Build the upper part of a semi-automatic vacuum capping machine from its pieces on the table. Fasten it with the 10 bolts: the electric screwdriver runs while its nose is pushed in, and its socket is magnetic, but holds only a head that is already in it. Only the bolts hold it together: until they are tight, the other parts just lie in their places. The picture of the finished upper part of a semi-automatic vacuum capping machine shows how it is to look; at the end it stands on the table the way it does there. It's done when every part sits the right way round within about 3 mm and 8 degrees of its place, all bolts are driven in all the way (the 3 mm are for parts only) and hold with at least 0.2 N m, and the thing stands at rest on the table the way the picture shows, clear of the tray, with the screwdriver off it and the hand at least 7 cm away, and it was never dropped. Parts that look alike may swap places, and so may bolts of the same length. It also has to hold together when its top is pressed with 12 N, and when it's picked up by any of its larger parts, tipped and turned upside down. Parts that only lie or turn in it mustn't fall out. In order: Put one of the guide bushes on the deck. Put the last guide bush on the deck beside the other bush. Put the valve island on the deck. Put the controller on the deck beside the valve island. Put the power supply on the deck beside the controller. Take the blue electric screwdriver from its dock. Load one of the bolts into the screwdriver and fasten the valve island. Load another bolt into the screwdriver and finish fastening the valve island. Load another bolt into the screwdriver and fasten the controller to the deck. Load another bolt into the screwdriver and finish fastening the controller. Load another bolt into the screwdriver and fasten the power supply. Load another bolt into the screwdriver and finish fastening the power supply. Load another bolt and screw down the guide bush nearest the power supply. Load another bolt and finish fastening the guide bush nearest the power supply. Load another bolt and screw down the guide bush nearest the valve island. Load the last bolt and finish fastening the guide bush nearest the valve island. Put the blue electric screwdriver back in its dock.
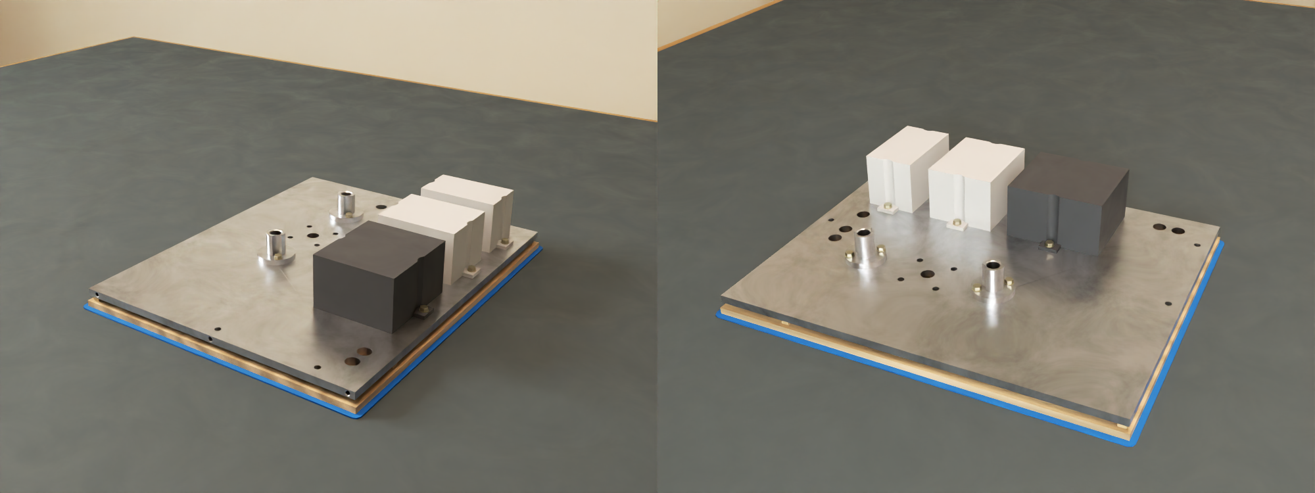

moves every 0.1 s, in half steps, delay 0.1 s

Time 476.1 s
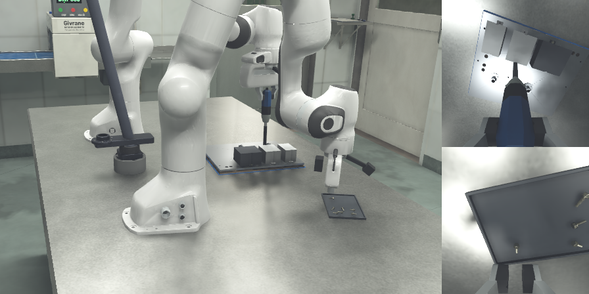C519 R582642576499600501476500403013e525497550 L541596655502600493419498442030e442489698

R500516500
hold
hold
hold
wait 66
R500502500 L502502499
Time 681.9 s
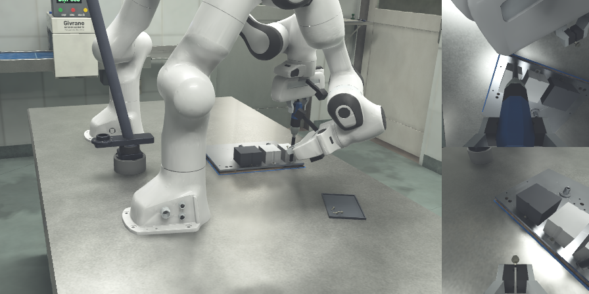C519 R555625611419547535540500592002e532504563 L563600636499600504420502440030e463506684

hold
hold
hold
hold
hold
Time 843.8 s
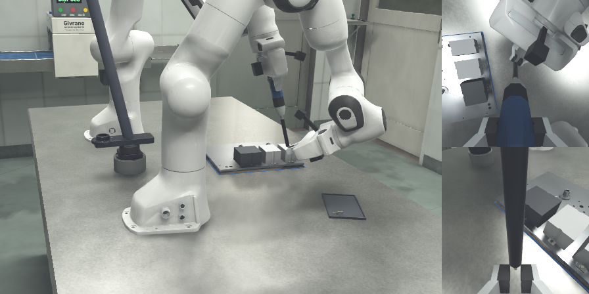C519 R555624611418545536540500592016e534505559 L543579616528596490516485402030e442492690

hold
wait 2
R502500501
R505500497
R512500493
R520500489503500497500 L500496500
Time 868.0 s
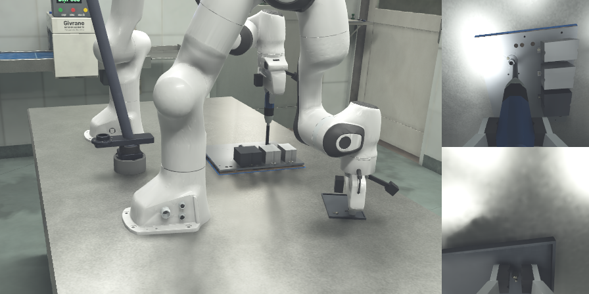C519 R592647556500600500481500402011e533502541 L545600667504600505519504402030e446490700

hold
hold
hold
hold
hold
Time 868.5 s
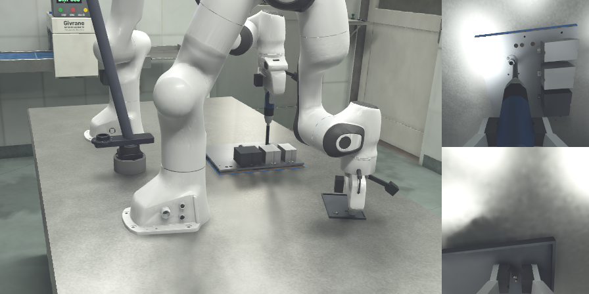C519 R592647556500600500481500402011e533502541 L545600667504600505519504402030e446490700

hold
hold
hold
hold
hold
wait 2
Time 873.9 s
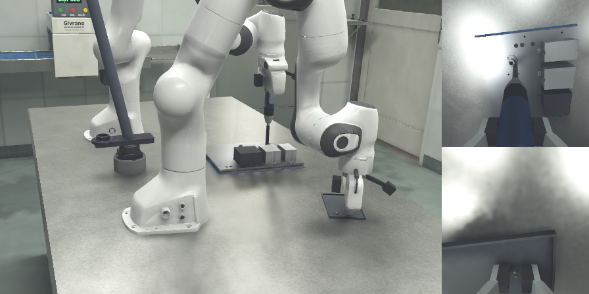C519 R589647556500600500481500402011e532502542 L545600667504600505519504402030e446491700

R489500501
R492500500
R496500501
hold
R500500500
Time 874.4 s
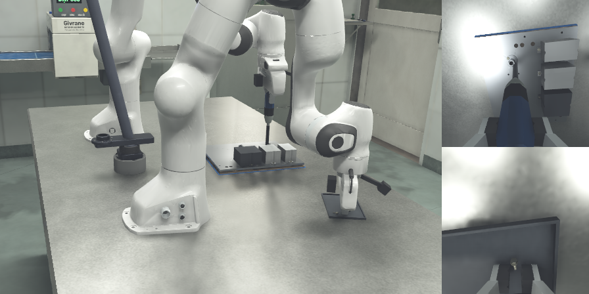C519 R587647556500600500481500402011e531501542 L545600667504600505519504402030e446491700

hold
hold
hold
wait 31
R500500500500500500497
R500500500500500500506
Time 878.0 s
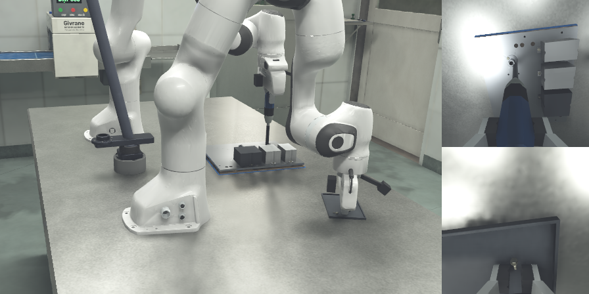C519 R587647556500600500481500402011e531501542 L545600667504600505519504402030e446490700

R500500500500500500506
hold
hold
R500500500500500500497
hold
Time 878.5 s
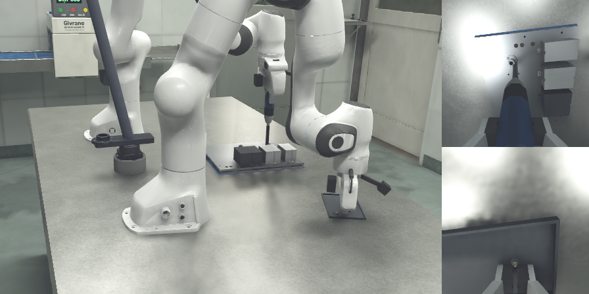C519 R587647556500600500481500402002e531501542 L545600667504600505519504402030e446491700

hold
hold
hold
R500500500500500500506
hold
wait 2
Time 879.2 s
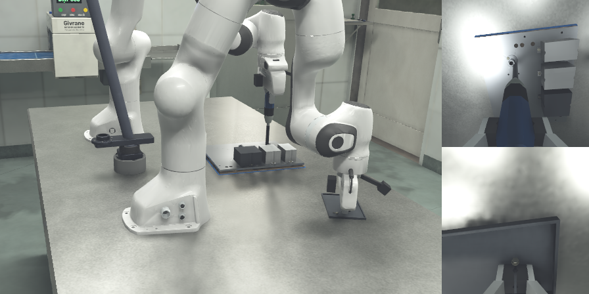C519 R587647556500600500481500402002e531501542 L545600667504600505519504402030e446490700

hold
hold
R500500500500500500506
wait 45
R500500500500500500490
hold
R500496500
R499486502
R499476502502502501500
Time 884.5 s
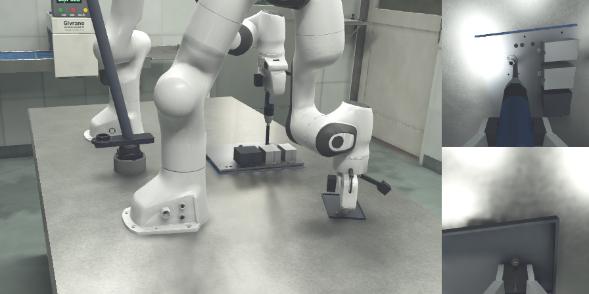C519 R587647556500600500481500402002e531501542 L545600667504600505519504402030e446490700

R496470507503514505500
R490468514504528509500
R484472527502544515500
R480482534502558521500 L498508501
R477488539502566523500
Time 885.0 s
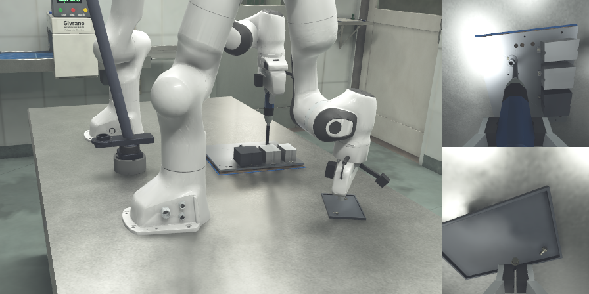C519 R585639561493600503456499410002e524496542 L545600667504600505519504402030e446491700

R476488541501568525500
R477488543496568528500 L500508500
R478488542494568529500
R476488541491568531500
R478488542489566530500 L498506499
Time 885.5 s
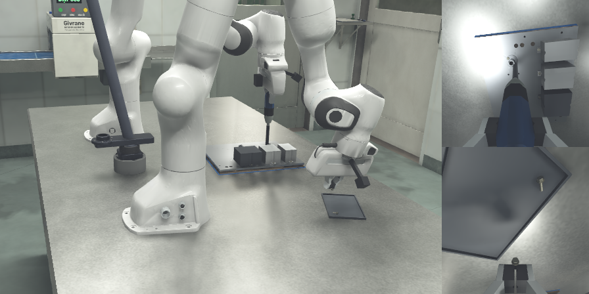C519 R577636573471595513410477463002e522495546 L545600667504600505519504402030e445490700

R478488542487564532500 L498498499
R478488542484564533500 L498488499
R476488541480564536500 L499474498
R476490541477560537500 L500456494
R477488539475558537500 L501450490
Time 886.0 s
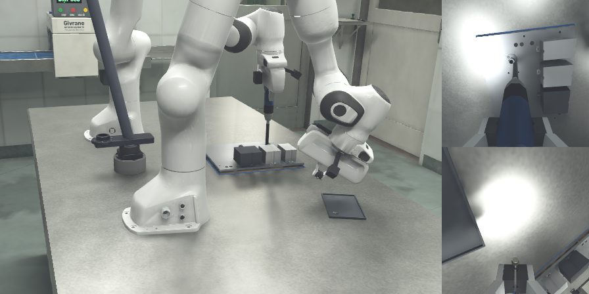C519 R572633583453586520416450519002e524496549 L544596667505600504519503402030e444490700

R477488539473558536500 L499456483499500498500
R478488542471556537500 L498456462497500495500
R478488542470554541500 L496460441496502493500
R476488541467552543500 L495466422494502490500
R476488541463550542500 L496466410491500487500
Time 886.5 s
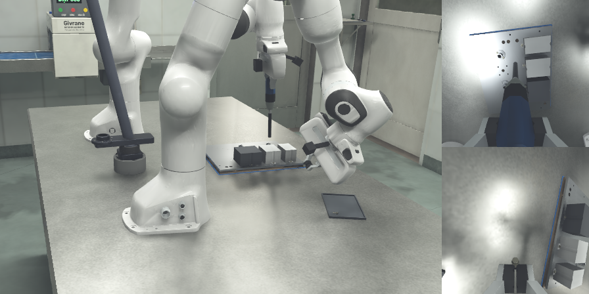C519 R565630594437573527462440571002e527498552 L544585657509600502519500402030e439488701

R477488539461548541500 L496466403491500487500
R478488540461546543500 L496468403492502485500
R478488542460542545500 L496470405492502485500
R478486542458540544500 L495468407491502487500
R480488536459534542500 L495474415491502489500
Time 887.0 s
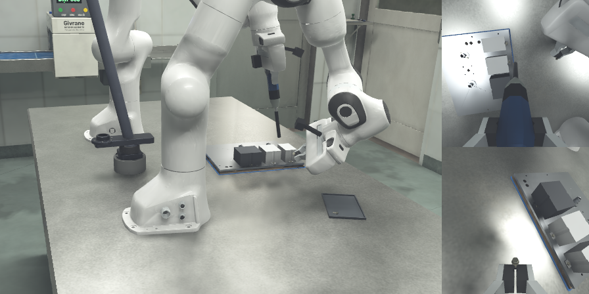C519 R559626605424556533518470593002e531502556 L542577631521598495518491402030e439488697

R483490532465528536500 L495482428493502490500
R487494523476518525500 L501494452494500492500
R492496512488510513500 L504504472e503506482
R497500503496504507500 L505510491499500498500
R500500500 L501506496
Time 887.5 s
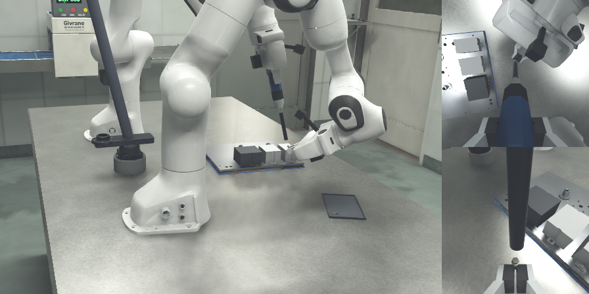C519 R555624611418545536540500592002e534505559 L542575617527596489517485403030e440490692

hold
L500500500
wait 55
L500500500
L501504498
L502506499
L502506499
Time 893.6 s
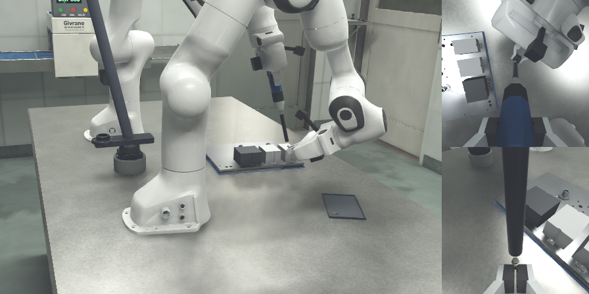C519 R555624611418545536540500592002e534505559 L543576617528595490516485403030e441490692

L502504501
L502504501
L502504501
L502504499
L502504499
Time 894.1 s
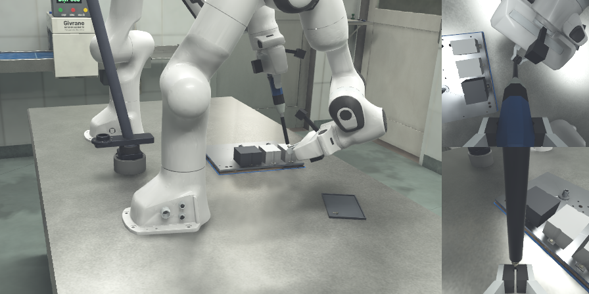C519 R555624611418545536540500592002e534505559 L543578617528595490516485403030e441491691

L500502500
L499502502
hold
L500500500
L501500498502504501500
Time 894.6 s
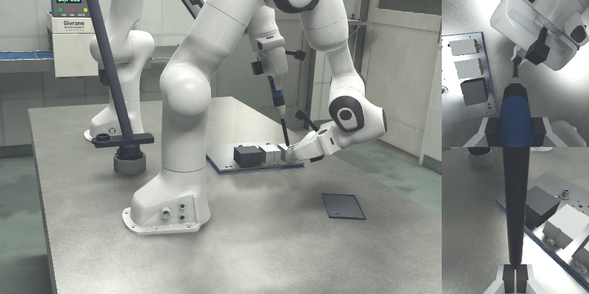C519 R555624611418545536540500592002e534505559 L544579617528595489516484403030e442491691

L501500498507518498500
L501500498509530496500
R500498500 L502500501509534496500
L502500501507534496500
L502500501509534496500
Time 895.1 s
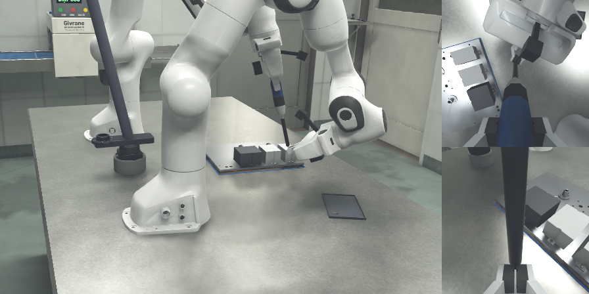C519 R555624611418545536540500592002e534505559 L544579616527596489497490401030e442491691

L500500500510534494500
L499498502509534496500
L500500500509534496500
L500500500509534496500
L500500500510534494500
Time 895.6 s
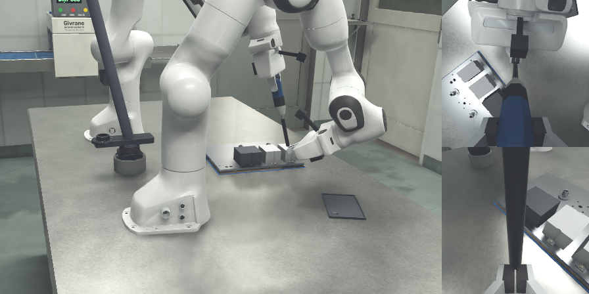C519 R555624611418545536540500592001e534505559 L544579616527596488464499407030e443491691

L499498502509534496500
L500498500509534496500
L500500500509534496500
L500500500510534494500
L500500500509534496500
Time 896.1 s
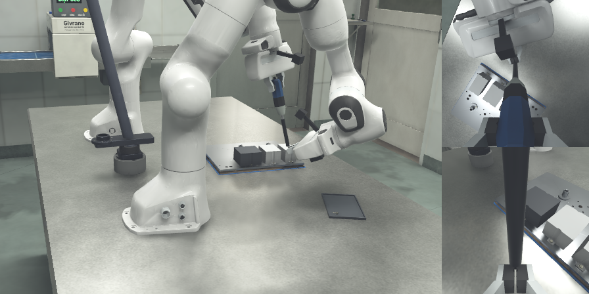C519 R555624611418545536540500592001e534505559 L544579616527596488433509426030e443491692

L500498500507530496500
L500500500505516497500
hold
hold
hold
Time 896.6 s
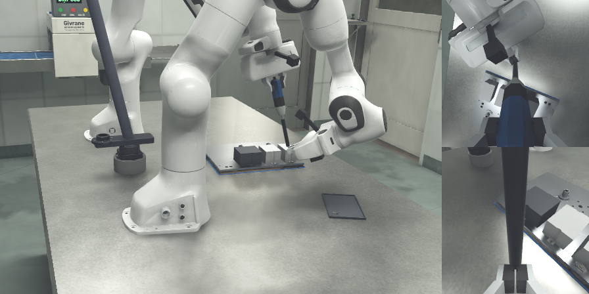C519 R556624611418545536540500592002e534505559 L544579616526596487422514439030e443491692

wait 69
R500500500500500500515
R500500500500500500509
hold
hold
hold
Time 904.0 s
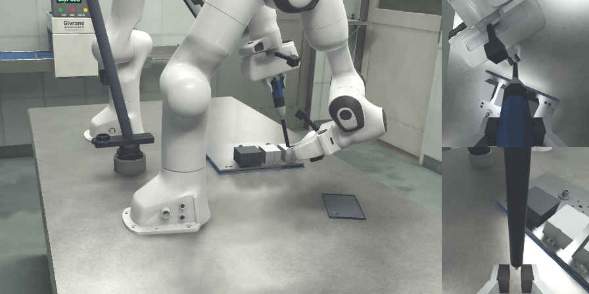C519 R555624611418545536540500592011e534505559 L544580616526596488422514439030e444492692

L500498500500502500500
R505500497
R512500493 L500496500
R520500487496502499500 L499494502
R525500478490504497500 L497492503
R525504463479508494489 L494492515499500502500
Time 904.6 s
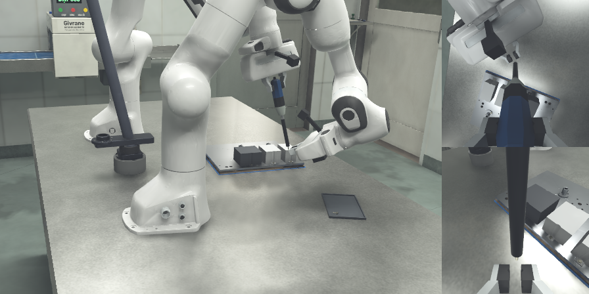C519 R558624610418545536541501591011e535505558 L544579617526596487421514440030e443491692

R524510451466516488500 L489492532501500504500
R523514440457522484500 L482496555502500507500
R523516432453528483500 L475504574503500511500
R523516427452532480500 L473508588503500513500
R523516427452534478500 L471510594503500513500
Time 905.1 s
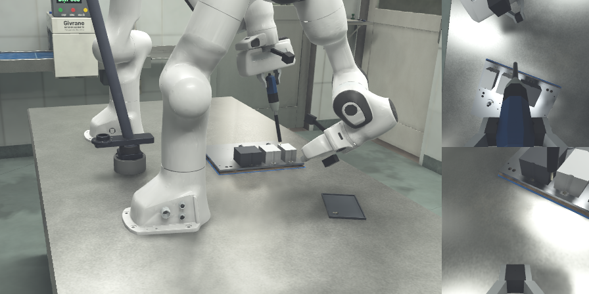C519 R565627596430564531556523579000e529500557 L540579628521597488421510440030e438488697

R522516429455536477500 L471510596504500514500
R523518427457538477500 L471510596506500514500
R523518425459540476500 L471508596504500514500
R523518427462542473500 L471508596504500514500
R523516427466542472500 L473512590504500514500
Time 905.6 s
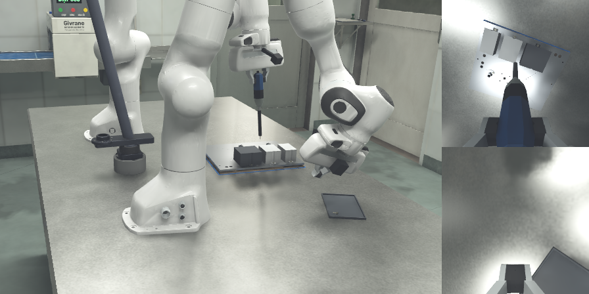C519 R571632576454586520584535541000e520494555 L532582653509599491419502441030e429485706

R523516427468544472500 L474520578505498512500
R523516427471546471500 L478532554504498509500
R523516427473546470500 L483546524
R521518433477542471500 L488548505501500502500
R518524445484536475500 L493540496
